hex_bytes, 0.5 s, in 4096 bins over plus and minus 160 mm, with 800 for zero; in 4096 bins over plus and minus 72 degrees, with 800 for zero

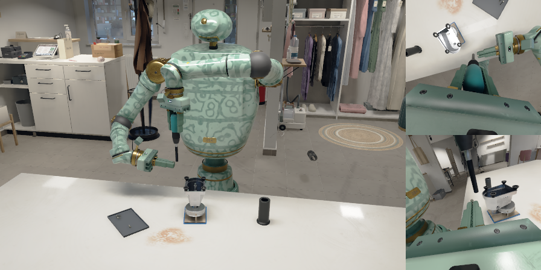R -125 585 1240, 97 13 -18, -19 0 -98, 2. L -102 427 1223, 0 100 0, -76 0 65, 34. Base. Camera 735, 0 35 94, 100 0 0

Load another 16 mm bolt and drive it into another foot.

800800800800800800FF07F385F808800800800C73800800800
